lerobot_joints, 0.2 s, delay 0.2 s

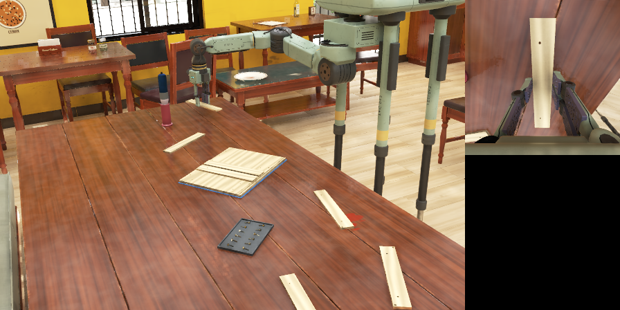R joints 88 102 -97 73 -77 87 55, 615 -483 59, 0 -1 -100, -94 -33 0, 35. Torso joints 587. Base. Camera 1301 1537 690, -35 -85 -39, -92 40 -5
{"j1.pos": 87.6, "j2.pos": 101.7, "j3.pos": -96.7, "j4.pos": 73.2, "j5.pos": -77.3, "j6.pos": 87.0, "j7.pos": 55.1, "grip.pos": 29, "t1.pos": 586.6, "forward.pos": 0.0, "left.pos": 0.0, "turn_left.pos": 0.0}

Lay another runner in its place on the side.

{"j1.pos": 89.9, "j2.pos": 103.0, "j3.pos": -93.6, "j4.pos": 90.2, "j5.pos": -78.0, "j6.pos": 87.2, "j7.pos": 42.4, "grip.pos": 22, "t1.pos": 587.1, "forward.pos": 0.0, "left.pos": 0.2, "turn_left.pos": 0.0}
